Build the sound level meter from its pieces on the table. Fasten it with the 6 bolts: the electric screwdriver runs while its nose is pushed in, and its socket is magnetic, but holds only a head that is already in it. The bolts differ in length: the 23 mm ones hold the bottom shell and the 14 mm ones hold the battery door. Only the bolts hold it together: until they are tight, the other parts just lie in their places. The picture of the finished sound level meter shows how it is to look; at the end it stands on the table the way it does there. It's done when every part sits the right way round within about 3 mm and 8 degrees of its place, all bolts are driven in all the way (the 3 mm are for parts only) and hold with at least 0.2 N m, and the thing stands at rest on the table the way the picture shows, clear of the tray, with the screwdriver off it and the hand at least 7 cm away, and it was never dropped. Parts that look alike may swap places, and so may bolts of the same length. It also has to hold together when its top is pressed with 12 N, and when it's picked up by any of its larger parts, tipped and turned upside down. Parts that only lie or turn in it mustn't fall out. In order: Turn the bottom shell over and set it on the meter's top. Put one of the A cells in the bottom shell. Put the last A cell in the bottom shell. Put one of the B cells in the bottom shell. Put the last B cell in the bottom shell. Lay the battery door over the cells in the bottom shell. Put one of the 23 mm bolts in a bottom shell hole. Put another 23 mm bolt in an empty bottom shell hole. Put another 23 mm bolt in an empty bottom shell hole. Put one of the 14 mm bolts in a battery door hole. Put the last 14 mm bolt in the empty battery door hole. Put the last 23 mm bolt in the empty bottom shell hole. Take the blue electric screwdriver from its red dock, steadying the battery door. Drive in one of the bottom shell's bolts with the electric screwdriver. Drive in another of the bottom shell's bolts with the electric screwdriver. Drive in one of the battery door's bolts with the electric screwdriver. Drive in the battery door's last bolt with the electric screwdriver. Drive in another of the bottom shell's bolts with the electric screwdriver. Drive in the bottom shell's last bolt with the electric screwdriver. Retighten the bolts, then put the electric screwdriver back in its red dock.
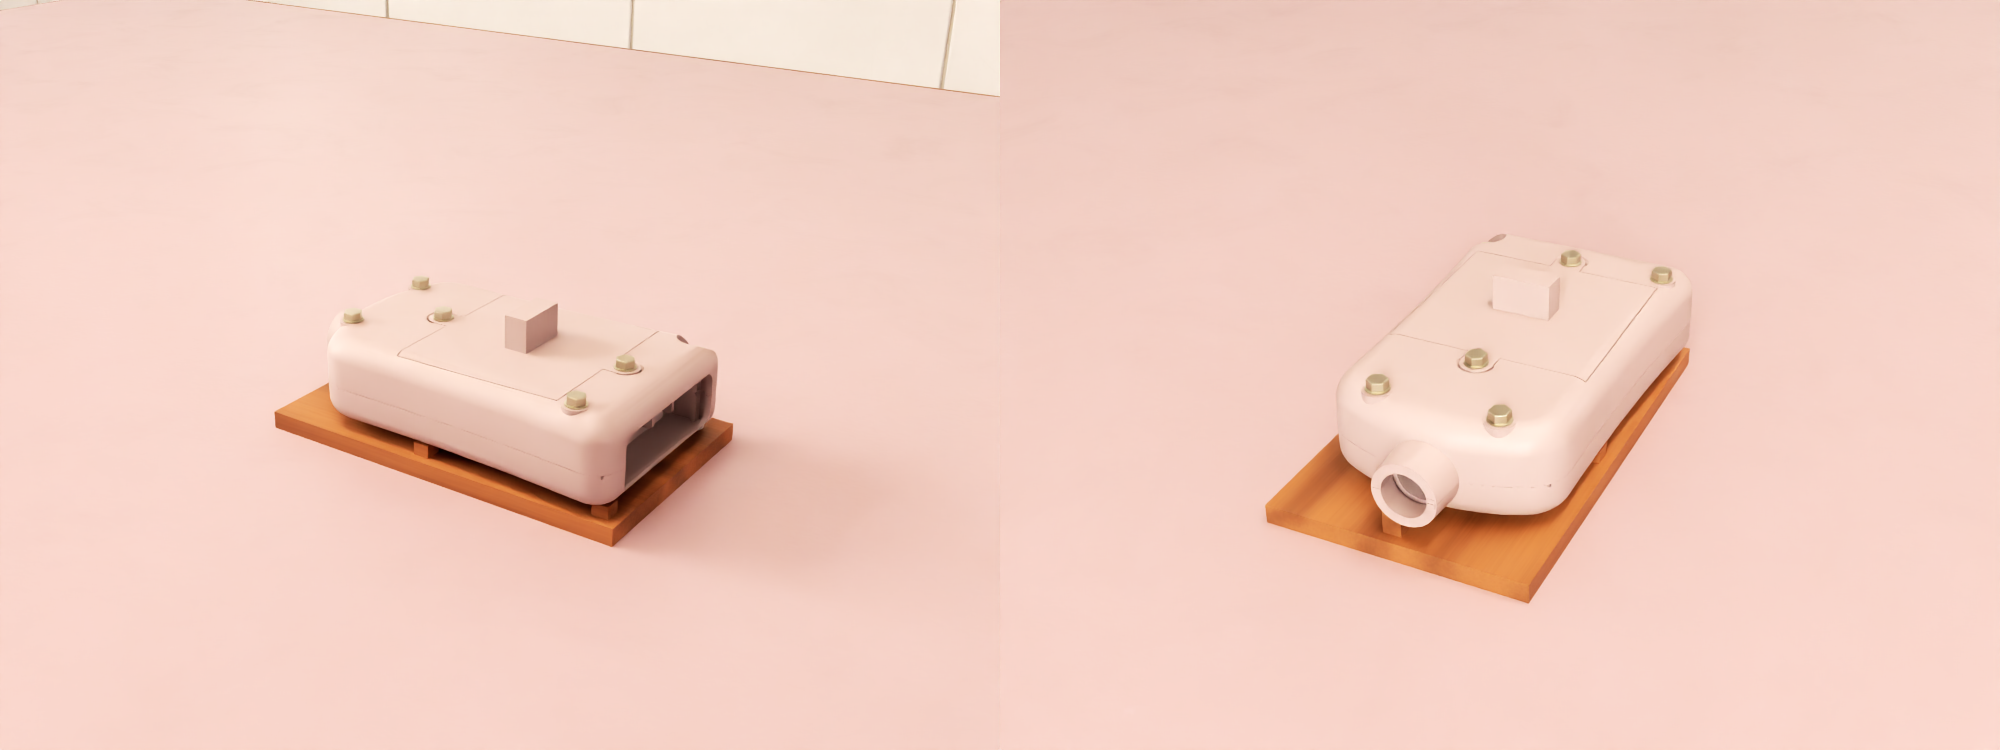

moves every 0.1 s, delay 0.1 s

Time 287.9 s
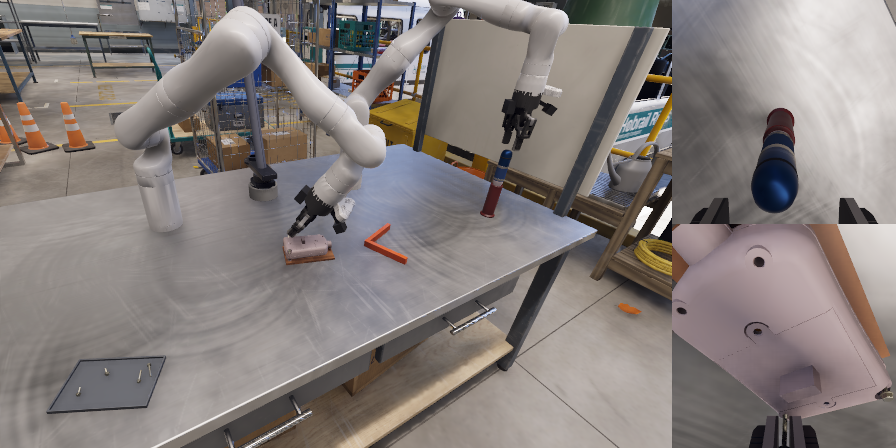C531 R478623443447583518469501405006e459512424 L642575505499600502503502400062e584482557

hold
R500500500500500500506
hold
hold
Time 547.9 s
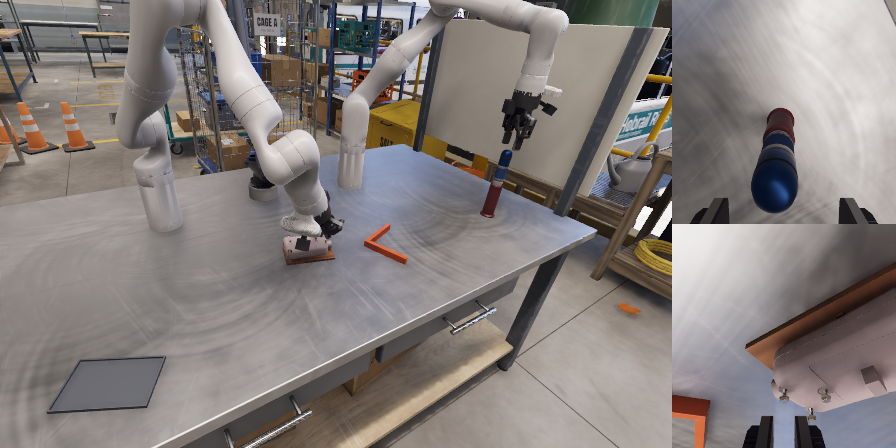C531 R500618437521583552407500537012e436495414 L642575505499600502503502400062e584482557

hold
hold
hold
hold
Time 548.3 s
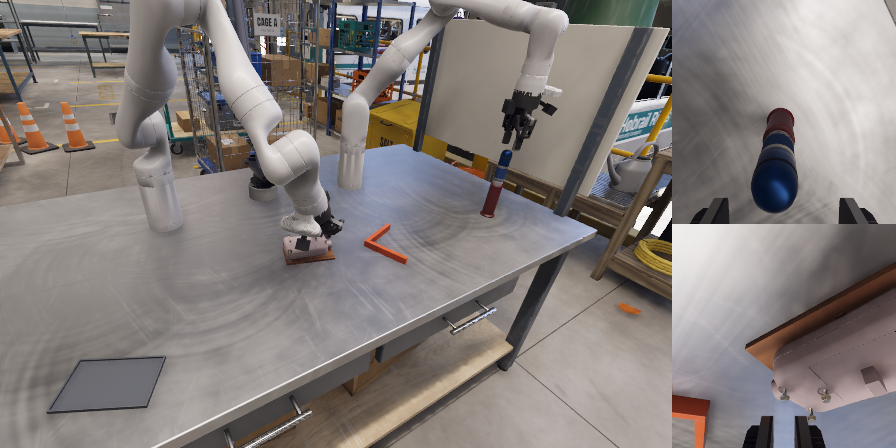C531 R500618437521583552407500537012e436495414 L642575505499600502503502400062e584482557

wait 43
R500500500500500500506
R500498500500499500500
R500497499499497500500
R500496499497494501500
R499496499496490501500
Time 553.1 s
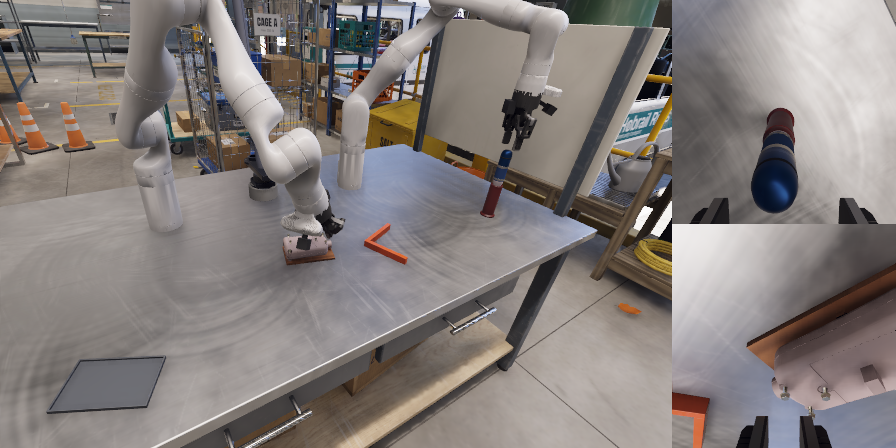C531 R500618436519583552406500534018e436495415 L642575505499600502503502400062e584482557

R499496500495487501500
R498497499494484502500
R498498500494483501500
R497499499494482501500
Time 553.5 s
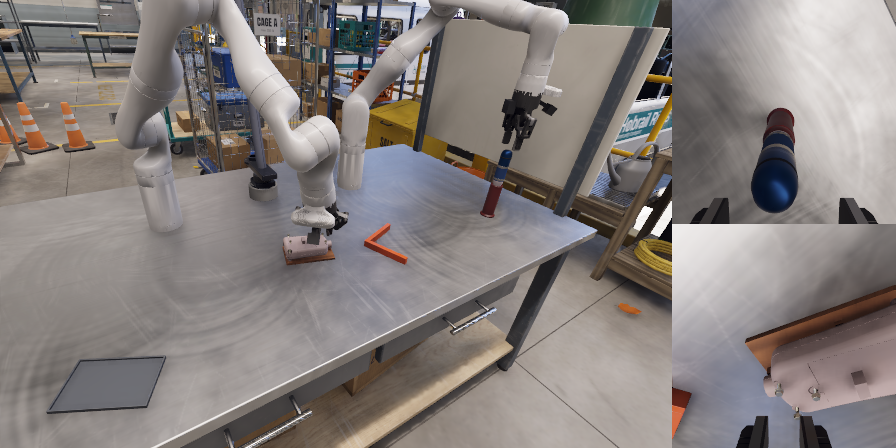C531 R499616436506588547401501511018e441495420 L642575505499600502503502400062e584482557

R497499499493482501500
R498498500493482500500
R498498499493482499500
R499498498493482499500
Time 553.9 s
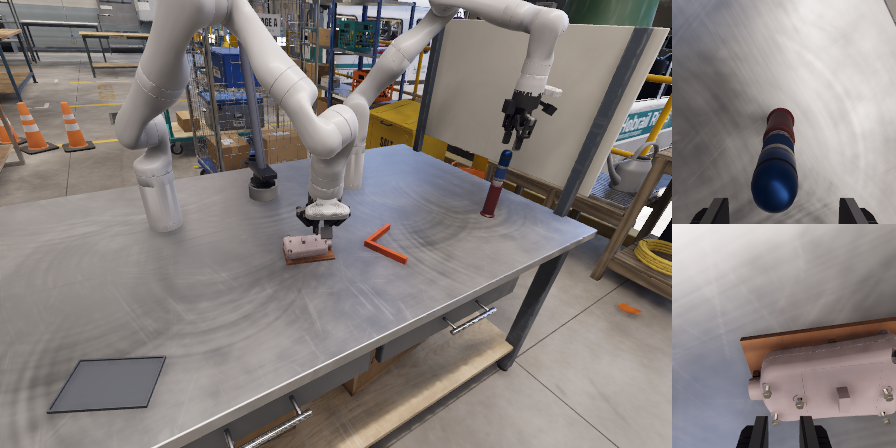C531 R498616435494592538401501484018e444495424 L642575505499600502503502400062e584482557

R499498499493483498500
R498499499493483498500
R498499498493482498500
R499500499494482497500
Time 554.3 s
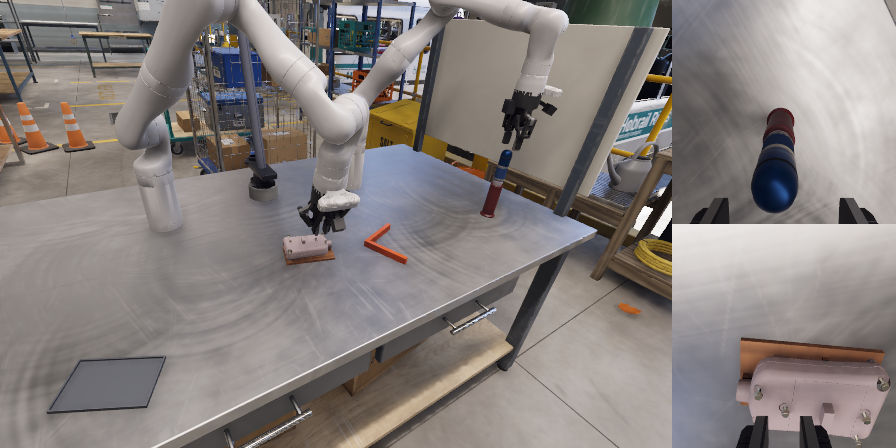C531 R497615434489595528407500462018e445494428 L642575505499600502503502400062e584482557

R499500498494483496500
R498499498494483496500
R499499499494482496500
R499499500494482496500
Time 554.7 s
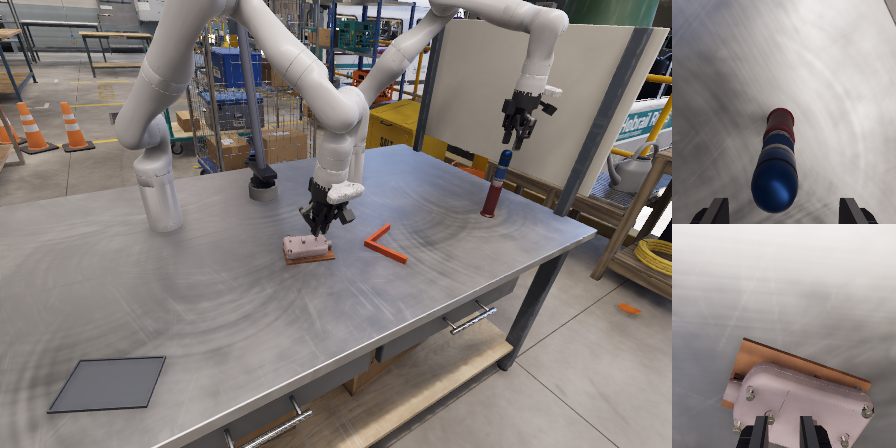C531 R496615433489598516420501440018e445491432 L642575505499600502503502400062e584482557

R500500500495483495500
R500499498495483495500
R499500499496483495500
R499499500496482494500
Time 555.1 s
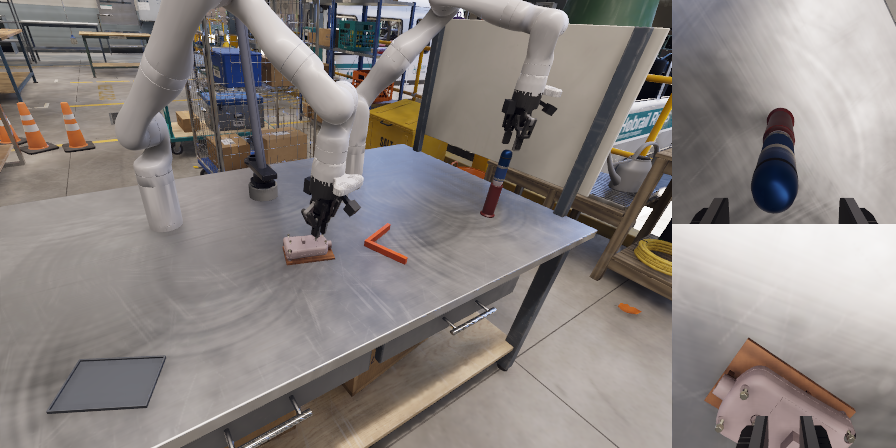C531 R496615432492599506439500421018e443488436 L642575505499600502503502400062e585482557

R498499498496483494500
R498500499497483494500
R500499499498483493500
R500499499498483493500
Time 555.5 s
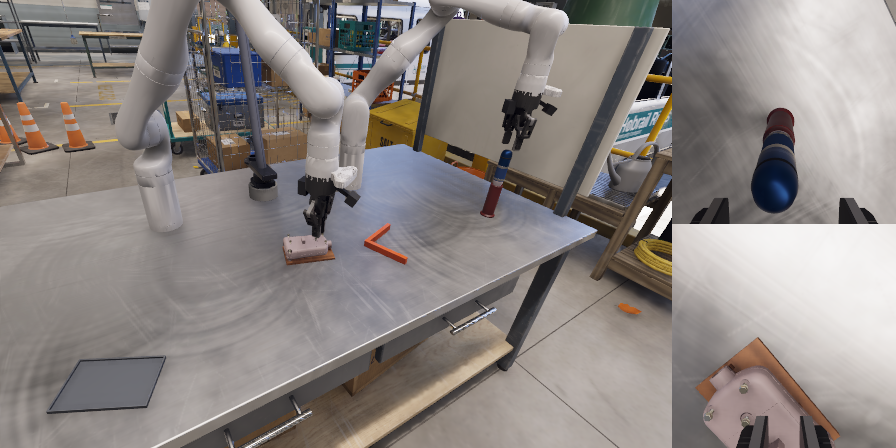C531 R495615432502600500465501406018e437483437 L642575505499600502503502400062e585482557

R500499498498482493500
R499500500499482493500
R499500498499483493500
R499499500500483493500
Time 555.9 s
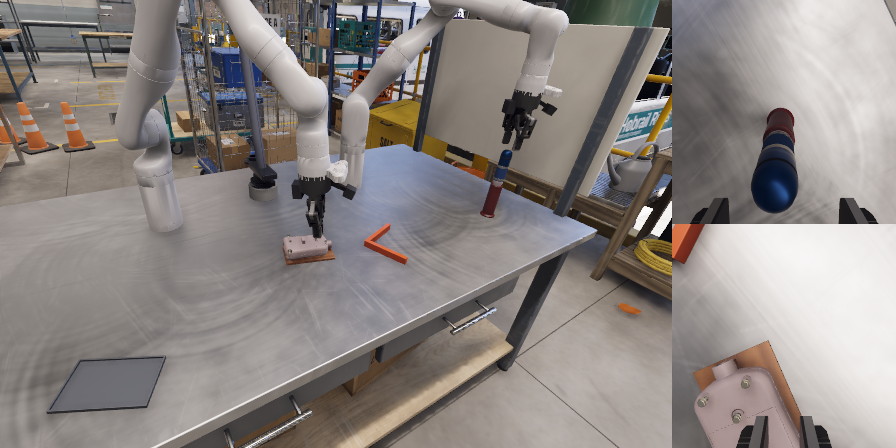C531 R495615431511599499488500401018e433481435 L642575505499600502503502400062e585482557

R499500500500483493500
R499500499501483493500
R500499499502482493500
R500500499502483494500
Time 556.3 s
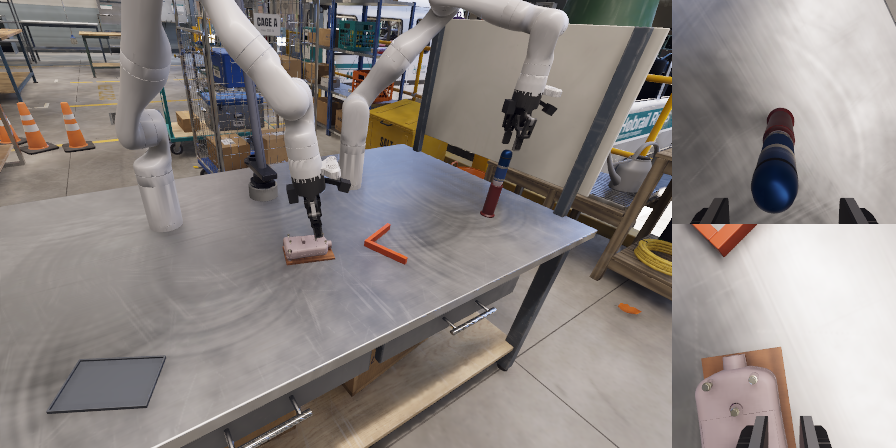C531 R495615430522597504517500401018e424480428 L642575505499600502503502400062e584482557

R499501500502483494500
R499501500503483493500
R499501499504483494500
R499501500504482494500
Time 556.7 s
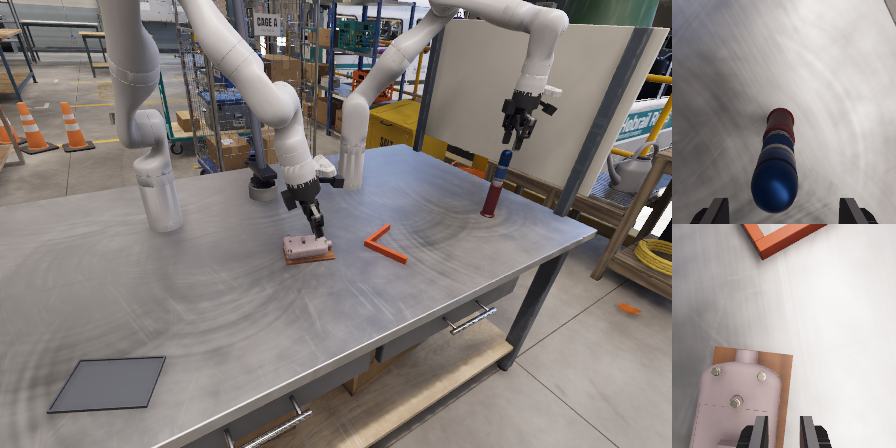C531 R495615430529595514542500409018e418483416 L642575505499600502503502400062e584482557

R500500499504482494500
R499501500504483494500e483524460
R500501500505483495500
R498501499506483495500
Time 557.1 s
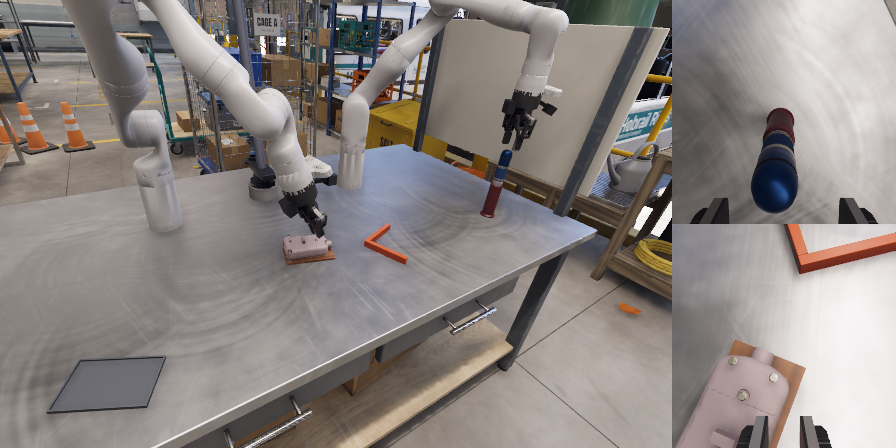C531 R495616430531592524562500421018e412489405 L642575505499600502503502400062e584482557

R499500499506483495500
R498501500506482496500
R499501501506482496500
R499502500506483497500
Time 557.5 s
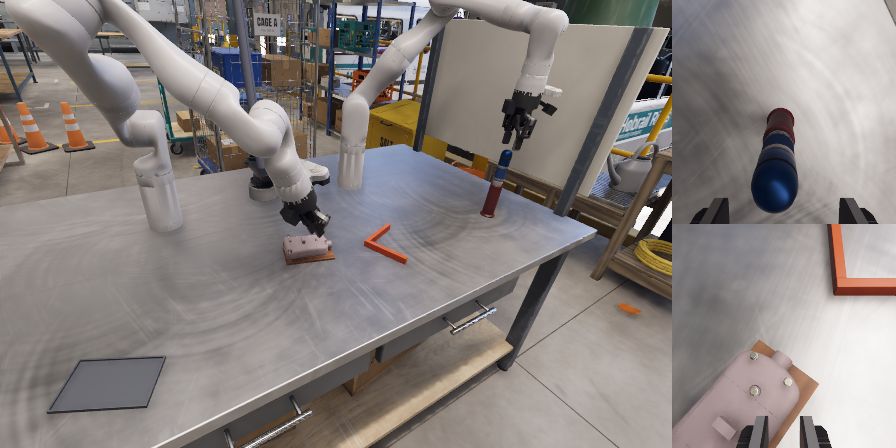C531 R495616430529586541582500443018e405506386 L642575505499600502503502400062e584482557

R499502501506483497500
R498502501507482498500
R498501501507482498500
R498501501507482499500
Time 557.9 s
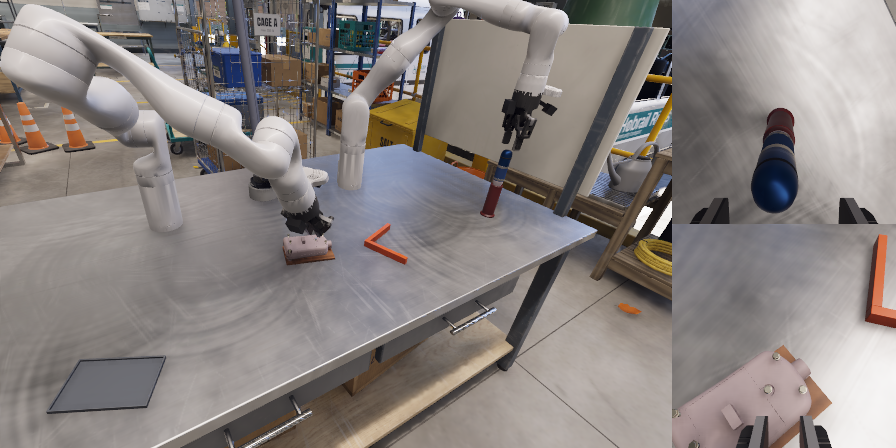C531 R494616430520581556594500466018e406521377 L642575505499600502503502400062e584482557

R498501501507482499500
R498502500507482500500
R498502500507482500500
R498503502507482500500
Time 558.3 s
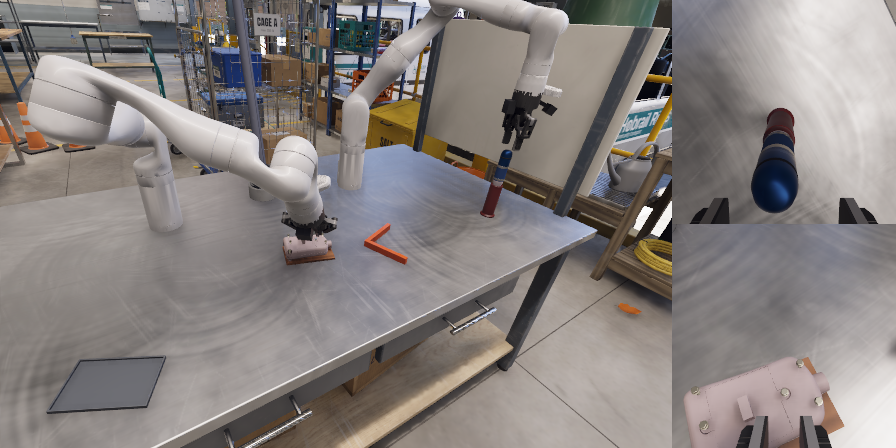C531 R494616430507575566599500489018e411531374 L642575505499600502503502400062e584482557

R498503501507482501500
R498503501506482502500
R497503501506483502500
R498503501506483502500
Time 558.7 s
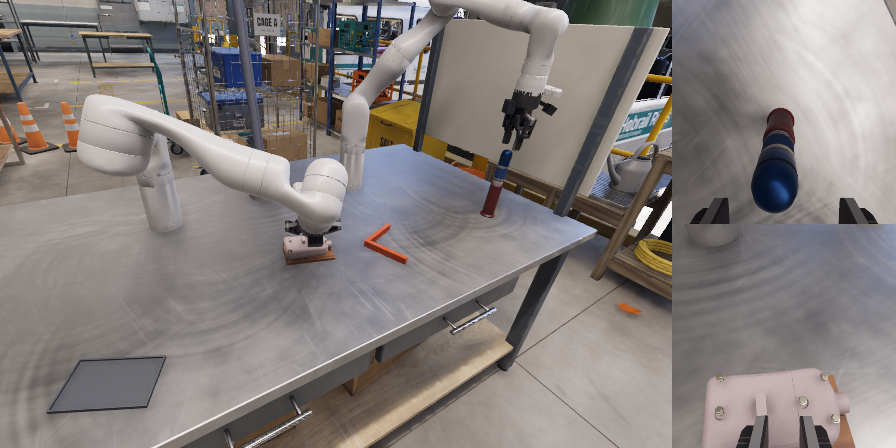C531 R493617430487567573598500518018e426545376 L642575505499600502503502400062e584482557

R498504500505484503500
R499505501504486503500
R499506501503490502500
R500505502502494502500
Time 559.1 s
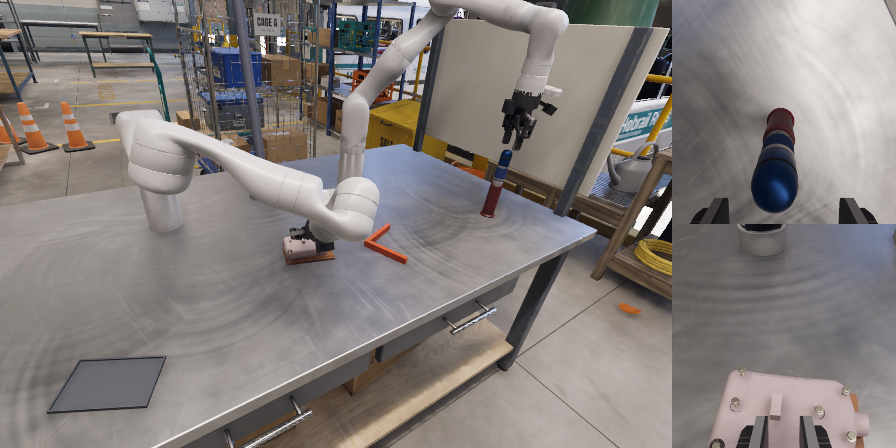C531 R492619430471561574593500536018e437553380 L642575505499600502503502400062e584482557

R500503501501497501500
R500501501500498501500
hold
hold
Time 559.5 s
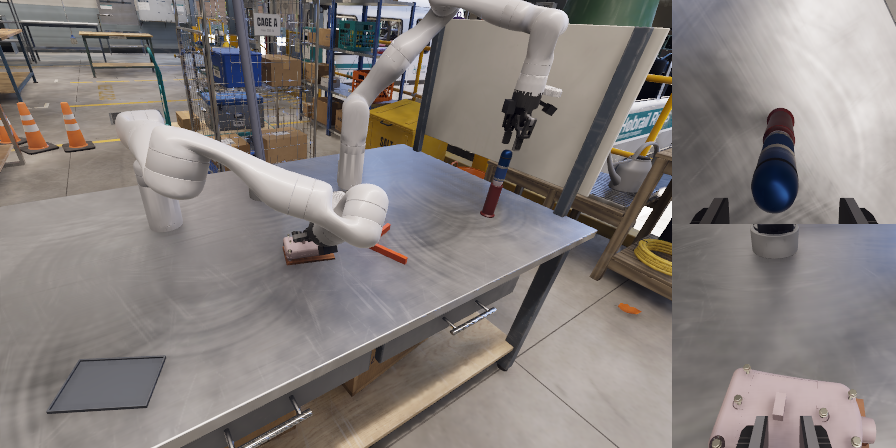C531 R492620430468560573592501539018e440554382 L642575505499600502503502400062e584482557

hold
hold
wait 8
R499503502
R498506504
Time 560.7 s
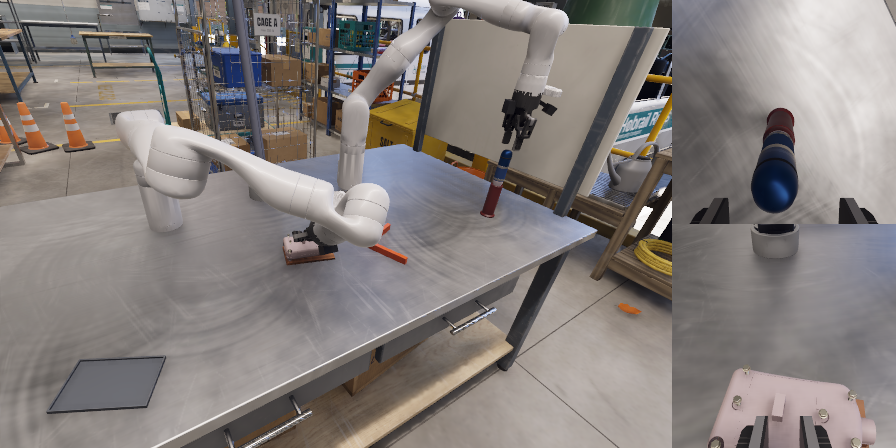C531 R492620431468560573592501540018e440554382 L642575505499600502503502400062e584482557

R497509504
R498510502
R499509501
R500507501
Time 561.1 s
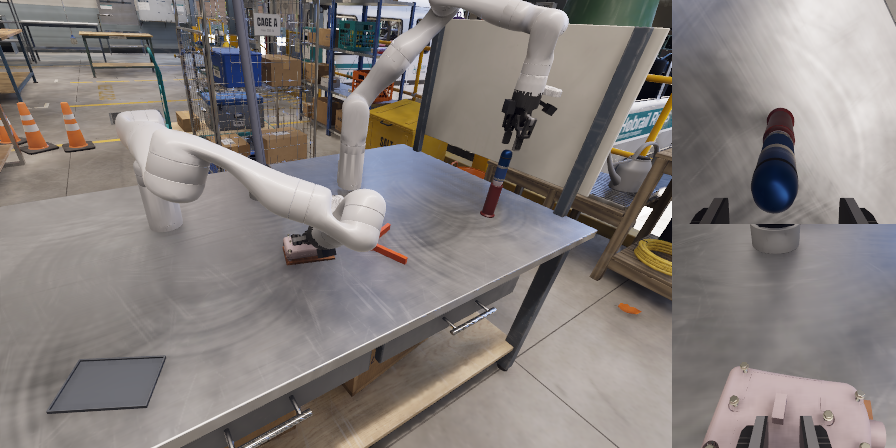C531 R491624432468560573592501539018e440556381 L642575505499600502503502400062e584482557

R500505501
R500505500
R500503500
hold
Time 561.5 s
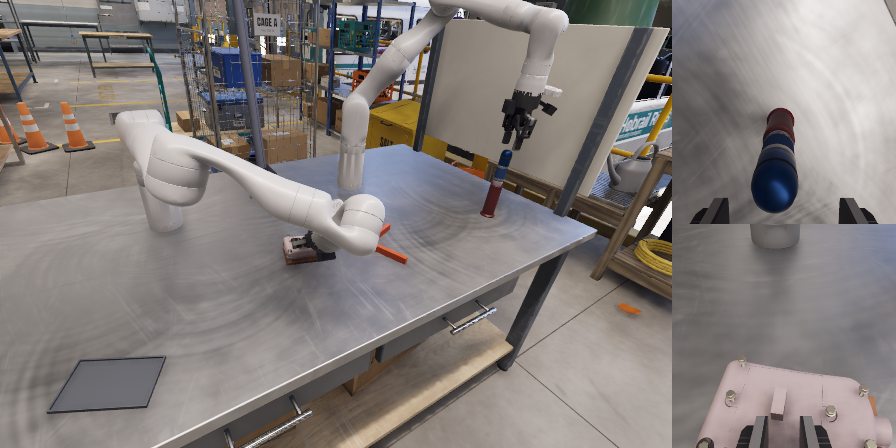C531 R491626432468560573592501539018e440557381 L642575505499600502503502400062e584482557

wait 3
R500501500
R500503500
R500506500
R500506500
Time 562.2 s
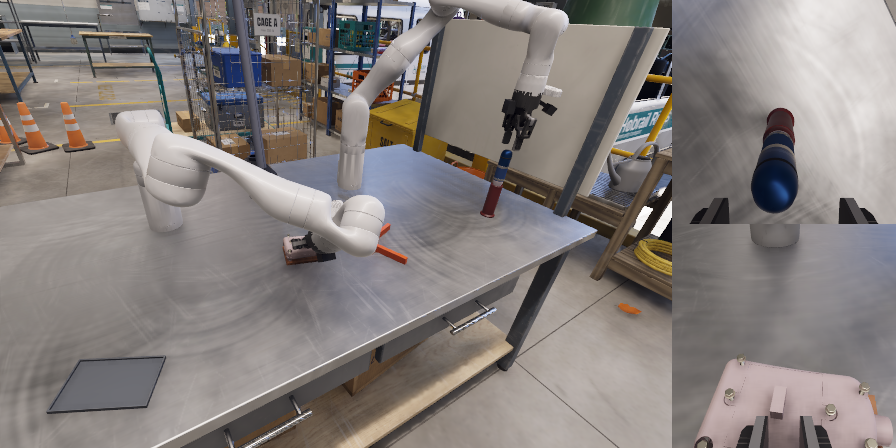C531 R491626432468560573592501539018e440557381 L642575505499600502503502400062e584482557

R500507500
hold
R500507500
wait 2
R500508500e501498501
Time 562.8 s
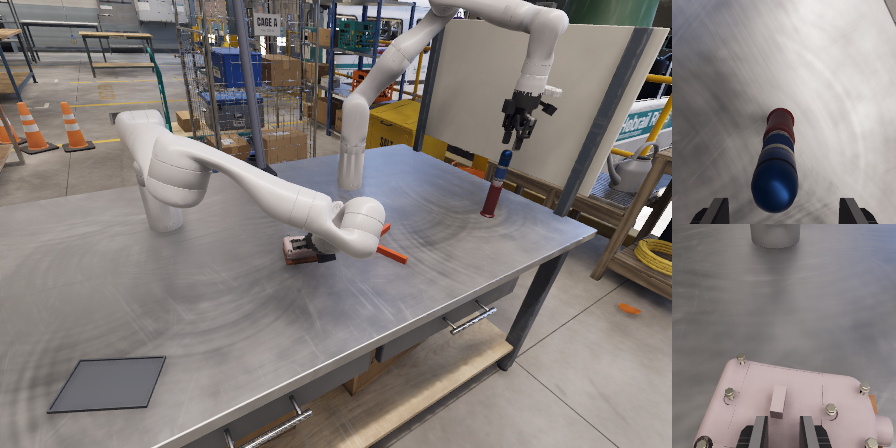C531 R491626432468560573592501540018e440558381 L642575505499600502503502400062e584482557

R500509500
hold
hold
hold
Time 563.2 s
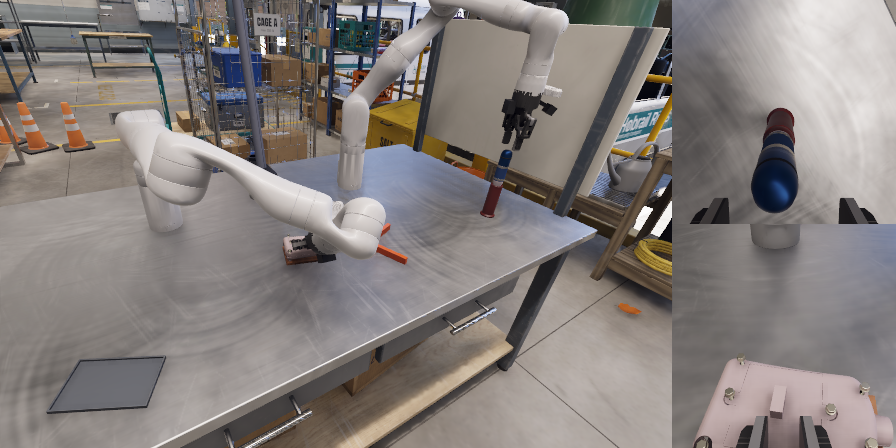C531 R491627432468560574592501540018e441557382 L642575505499600502503502400062e584482557

hold
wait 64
L500502501
L500506501
L500512503
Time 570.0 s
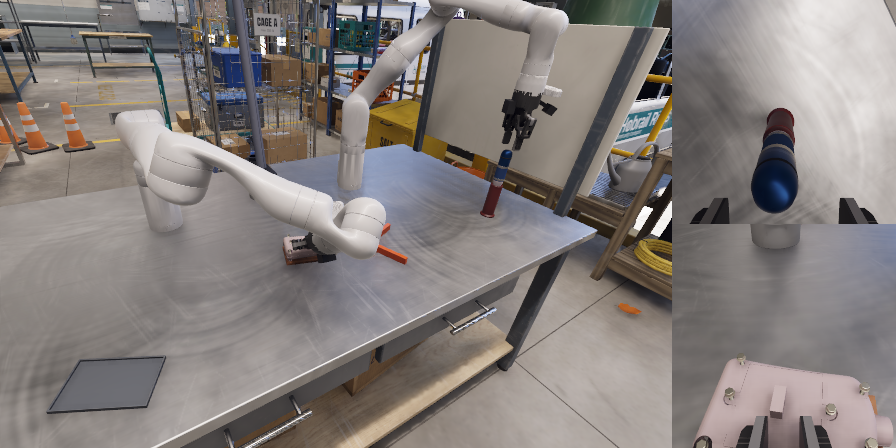C531 R491627432468560574592500540018e441557382 L642575505499600502503502400062e585482557

L500519504
L500521504
L500520502
L501516501
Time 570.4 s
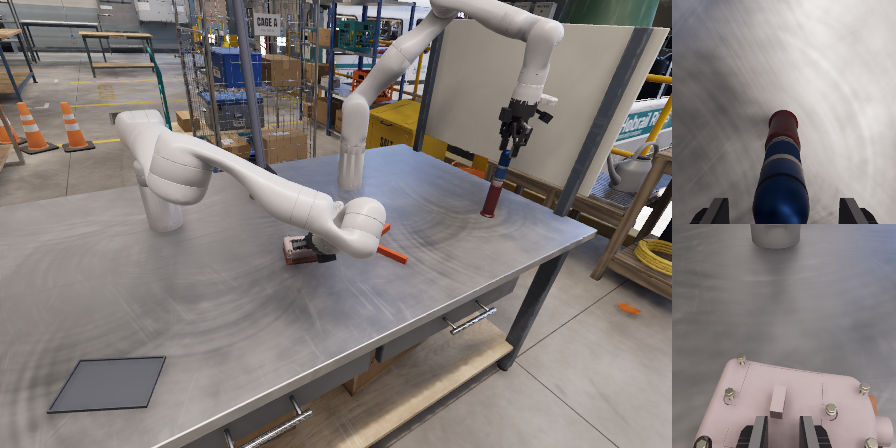C531 R491627432468560574592500540018e441557382 L642583507499600502503502400062e587483558

L500513500
L500508499
L499506500
L499505500
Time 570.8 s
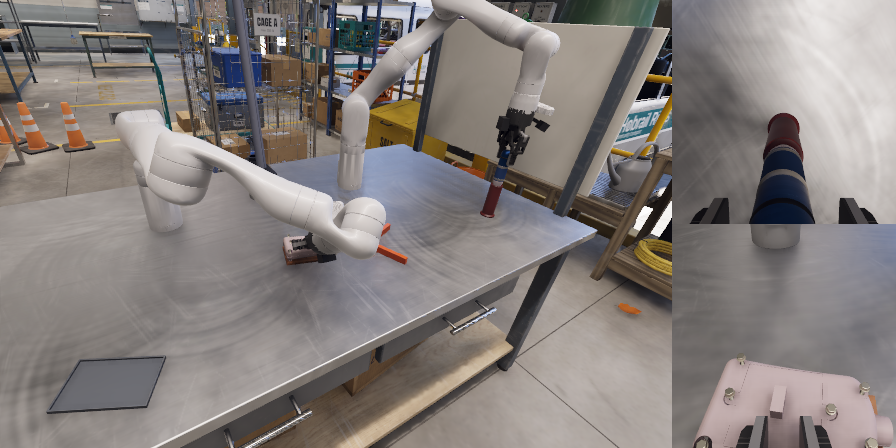C531 R491627432468560574592500540018e441557382 L642588507499600502503502400062e588484558

L500502500
hold
L500499500500500500460
L500500499500500500460
